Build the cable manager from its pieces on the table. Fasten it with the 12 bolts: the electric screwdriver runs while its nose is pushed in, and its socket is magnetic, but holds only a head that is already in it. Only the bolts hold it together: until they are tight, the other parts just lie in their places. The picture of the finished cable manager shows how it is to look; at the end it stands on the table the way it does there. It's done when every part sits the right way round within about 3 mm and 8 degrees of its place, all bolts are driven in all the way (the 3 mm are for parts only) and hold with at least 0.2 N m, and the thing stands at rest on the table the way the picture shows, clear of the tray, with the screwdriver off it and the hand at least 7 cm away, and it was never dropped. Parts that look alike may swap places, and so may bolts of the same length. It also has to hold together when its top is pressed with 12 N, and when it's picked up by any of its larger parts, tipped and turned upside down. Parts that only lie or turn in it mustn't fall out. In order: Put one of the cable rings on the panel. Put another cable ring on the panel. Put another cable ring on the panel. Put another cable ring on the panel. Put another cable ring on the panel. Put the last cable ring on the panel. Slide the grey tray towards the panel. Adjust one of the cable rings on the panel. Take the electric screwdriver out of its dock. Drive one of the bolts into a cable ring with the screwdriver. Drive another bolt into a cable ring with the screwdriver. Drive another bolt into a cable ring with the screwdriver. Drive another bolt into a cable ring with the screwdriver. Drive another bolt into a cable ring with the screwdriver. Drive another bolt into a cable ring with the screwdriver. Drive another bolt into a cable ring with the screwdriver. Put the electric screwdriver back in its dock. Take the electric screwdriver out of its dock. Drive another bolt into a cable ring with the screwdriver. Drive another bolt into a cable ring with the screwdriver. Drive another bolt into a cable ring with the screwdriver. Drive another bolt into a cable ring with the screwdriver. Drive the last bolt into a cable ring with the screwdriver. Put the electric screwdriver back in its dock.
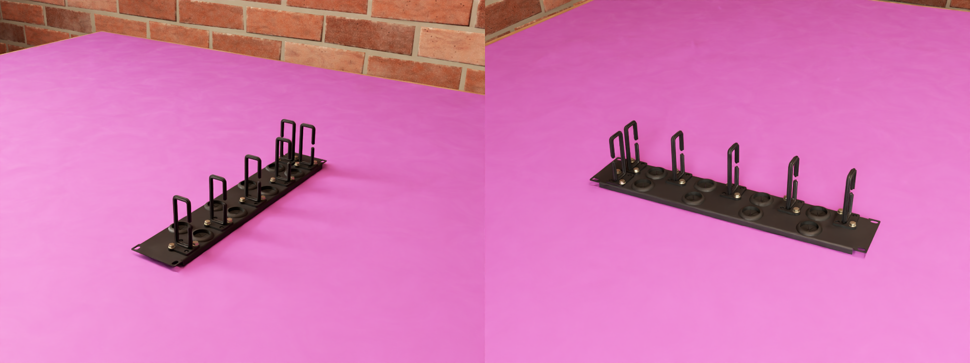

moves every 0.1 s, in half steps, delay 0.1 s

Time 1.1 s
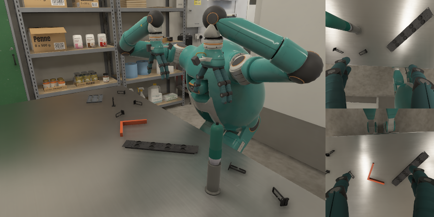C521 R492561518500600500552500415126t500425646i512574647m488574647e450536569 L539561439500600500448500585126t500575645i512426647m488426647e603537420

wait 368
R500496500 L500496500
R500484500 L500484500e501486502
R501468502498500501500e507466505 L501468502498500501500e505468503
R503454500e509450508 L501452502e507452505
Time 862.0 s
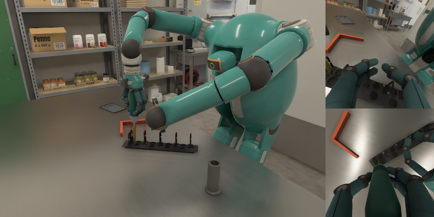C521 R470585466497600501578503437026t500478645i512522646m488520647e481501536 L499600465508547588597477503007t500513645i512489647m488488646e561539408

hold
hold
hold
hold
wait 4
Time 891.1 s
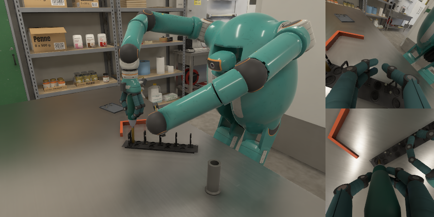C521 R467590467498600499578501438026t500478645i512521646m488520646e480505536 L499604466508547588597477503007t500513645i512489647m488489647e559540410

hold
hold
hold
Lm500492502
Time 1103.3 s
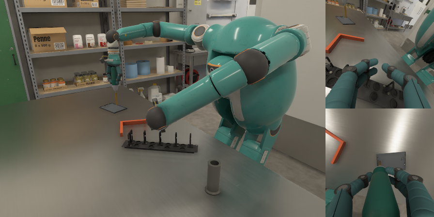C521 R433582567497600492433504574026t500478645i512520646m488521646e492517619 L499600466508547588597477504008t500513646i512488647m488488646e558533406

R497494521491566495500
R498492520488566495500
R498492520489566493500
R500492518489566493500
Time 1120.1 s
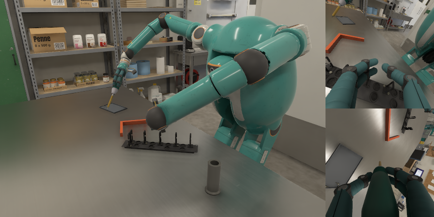C521 R434588566478567429514430430026t500477645i512520646m488521646e504506628 L499600466508547588597477504008t500513646i512488647m488488646e558533407

R498466437523480509500
R501468435525478511500
R503468428526476510500e468510477
R502466421529474510500 Le501502504
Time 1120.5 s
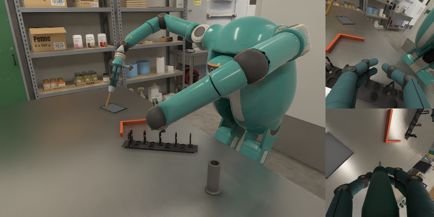C521 R433581552483577439531445422026t500477645i512520646m488521646e501507625 L499600466508547588597477504008t500513646i512488647m488488646e558533407

R504464411532470510500
R513480409532468507500
R512462402529466510500
R522470404529466507500
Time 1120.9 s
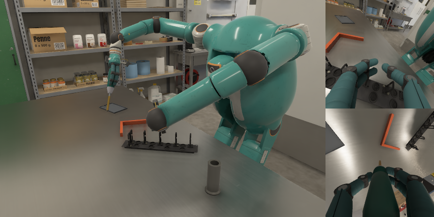C521 R434574531489589456554468422026t500478645i512520646m488522646e487512612 L499600466508547588597477504008t500513646i512488647m488488646e558533407

R526476403529466504500e442508405
R526478406527466501500
R532482406526466500500i500481493
R537486410523468499500t500528487
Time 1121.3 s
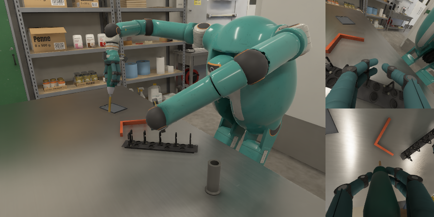C521 R439570514495596472571484432026t500478645i512520646m488522646e478514596 L499600466508547588597477504008t500513646i512488647m488488646e558533407

R540484410523468499500
R541488409522468498500m500477491
R542494406519470498500
R540504410517472496500
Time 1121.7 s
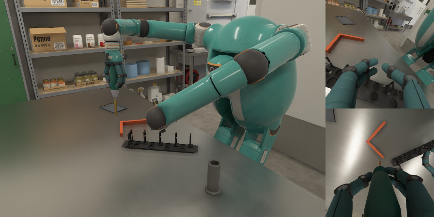C521 R448567494501599489586493449026t500478645i512520646m488522646e472514572 L499600466508547588597477504008t500513646i512488647m488488646e558533407

R539512419515474496500
R533524434510480497500
R527538454509486498500
R520548473
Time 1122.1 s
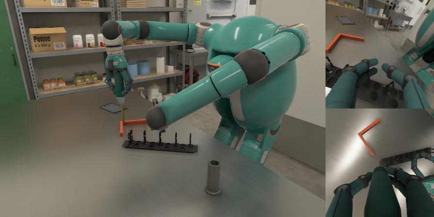C521 R456571477505600501594496465026t500478645i512520646m488522646e473515549 L499600466508547588597477504008t500513646i512488647m488488646e558533407

R515552487502498499500
R510546497
R510536500
R507522499
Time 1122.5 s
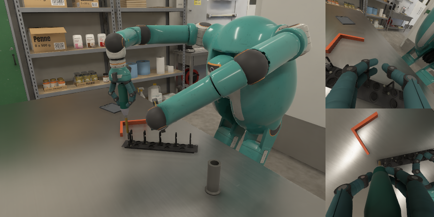C521 R460583474506600503595495468026t500478645i512520646m488522646e474522544 L499600466508547588597477504008t500513646i512488647m488488646e558533407

R503514500
R500508500
hold
hold
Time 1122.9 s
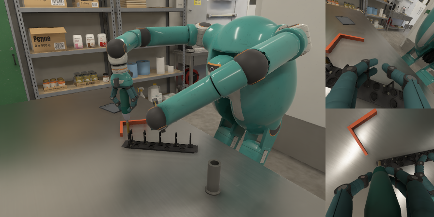C521 R460586473506600503595495468026t500478645i512520646m488522646e474523545 L499600466508547588597477504008t500513646i512488647m488488646e558533407

hold
hold
hold
hold
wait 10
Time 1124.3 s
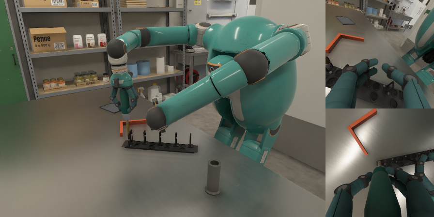C521 R460586473506600503595495468026t500478645i512520646m488522646e474523545 L499600466508547588597477504008t500513646i512488647m488488646e558533407

hold
hold
hold
hold
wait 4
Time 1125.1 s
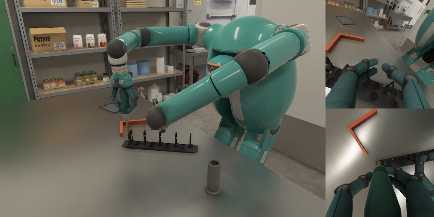C521 R460586473506600503595495468026t500478645i512520646m488522646e474523545 L499600466508547588597477504008t500513646i512488647m488488646e558533407

hold
hold
hold
hold
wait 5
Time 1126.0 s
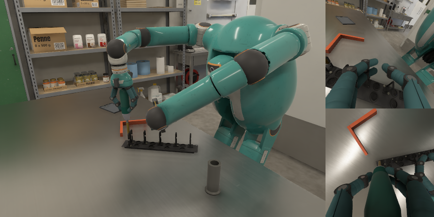C521 R460586473506600503595495468026t500478645i512520646m488522646e474523545 L499600466508547588597477504008t500513646i512488647m488488646e558533407

hold
hold
hold
hold
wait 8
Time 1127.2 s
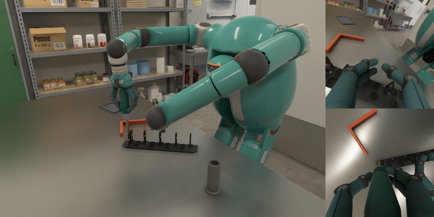C521 R460586473506600503595495468026t500478645i512520646m488522646e474523545 L499600466508547588597477504008t500513646i512488647m488488646e558533407

hold
hold
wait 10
Rt500527488
hold
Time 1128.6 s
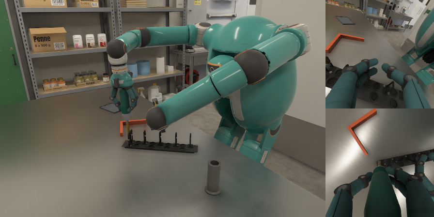C521 R460586473506600503595495468026t500478645i512520646m488522646e474523545 L499600466508547588597477504008t500513646i512488647m488488646e558533407

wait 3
R502498499
R505498496
R506500495
R506500495
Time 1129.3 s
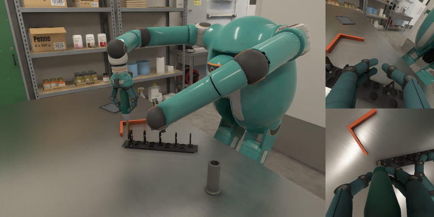C521 R461586473506600503595495468026t500478645i512520646m488522646e474523544 L499600466508547588597477504008t500513646i512488647m488488646e558533407

hold
R502500499
hold
R501502502
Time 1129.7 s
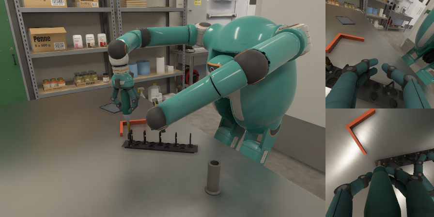C521 R461586472506600503595495468026t500478645i512520646m488522646e474523544 L499600466508547588597477504008t500513646i512488647m488488646e558533407

R501502502
R500502500
Rm500477490
R500502500
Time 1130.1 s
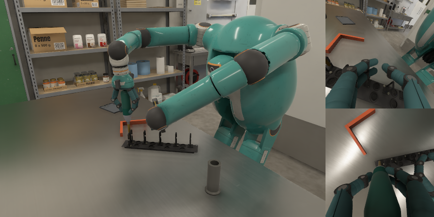C521 R461587472506600503595495468026t500478645i512520646m488522646e474524544 L499600466508547588597477504008t500513646i512488647m488488646e558533407

hold
R502500499
hold
hold
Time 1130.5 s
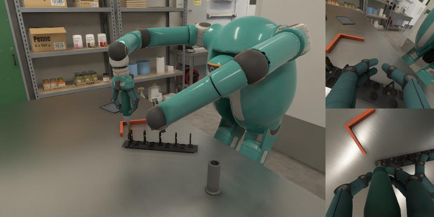C521 R462588472506600503595495468026t500478645i512520646m488522646e474524544 L499600466508547588597477504008t500513646i512488647m488488646e558533407

R500496500
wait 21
R500498500
R501500502497500500500
R500502503
R500502503497500500500
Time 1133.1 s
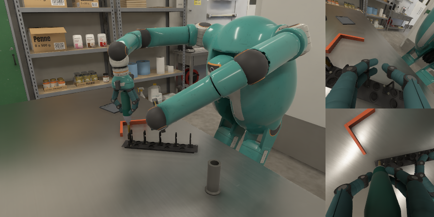C521 R462588472506600502595495468026t500478645i512520646m488522646e474524544 L499600466508547588597477504008t500513646i512488647m488488646e558533407

R500502503 L500498497
R500504503
R498506501
R500506500
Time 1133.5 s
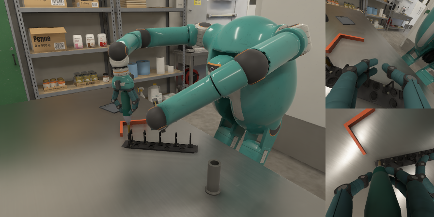C521 R461588473506600501595495468026t500478645i512520646m488522646e474524545 L499600465508547588597477504008t500513646i512488647m488488646e558533407

R500508500 L498500501
R503510500
R501510502 L498500501
R501510502 L500502500
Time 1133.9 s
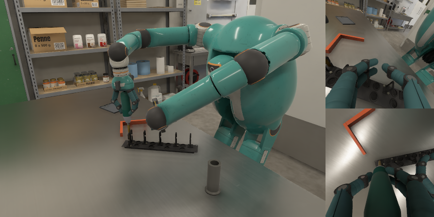C521 R461589473506600501595495468026t500478645i512520646m488522646e474525545 L499600465508547588597477504008t500513646i512488647m488488646e558533407

Ri500480492 L500508500
L500514500
L500516500
R501510502 L500514497
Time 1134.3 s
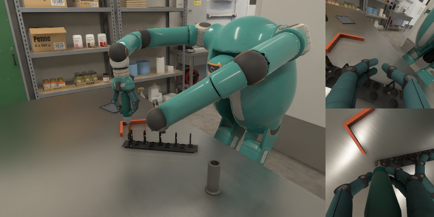C521 R462589473506600501595495468026t500478645i512520646m488522646e474525545 L499602466508547588597477504008t500513646i512488647m488488646e558535408

L500512500
R498510501 L500510500
R498510501 L497508500
hold
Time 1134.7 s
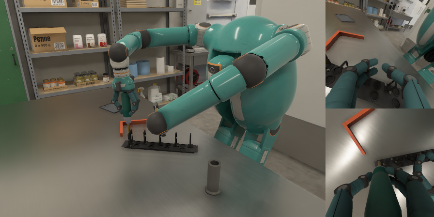C521 R462589473506600501595495468026t500478645i512520646m488522646e474525545 L499604466508547588597477504008t500513646i512488647m488489646e557537408

L500506497m500498501
R500510500 Lm500497502
Lm500496502
hold
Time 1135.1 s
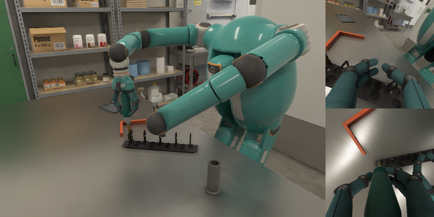C521 R461589473506600501595495468026t500478645i512520646m488522646e474525545 L499604466508547588597478504007t500513646i512488647m488490646e557537408

hold
R501510502 Lm500495502
hold
R500510503 Lm500494502
